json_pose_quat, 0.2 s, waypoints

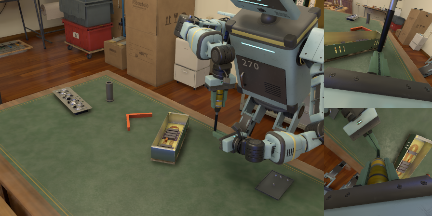R 499 54 253, 1 2 -100, 89 -45 0, 32. L 500 62 115, -17 -97 -17, -99 17 0, 2. Base. Camera 1550 775 918, -62 -62 -48, -71 70 2
{"right": {"position": [0.499, 0.054, 0.253], "rotation": [0.006, -0.852, -0.523, -0.012], "gripper": 0.032}, "left": {"position": [0.500, 0.062, 0.115], "rotation": [0.491, 0.493, -0.587, 0.414], "gripper": 0.002}, "base": [0.000, 0.000, 0.000]}

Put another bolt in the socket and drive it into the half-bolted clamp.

{"right": {"position": [0.499, 0.052, 0.249], "rotation": [0.009, -0.852, -0.523, -0.015], "gripper": 0.000}, "left": {"position": [0.499, 0.061, 0.116], "rotation": [0.492, 0.492, -0.586, 0.415], "gripper": 0.000}}
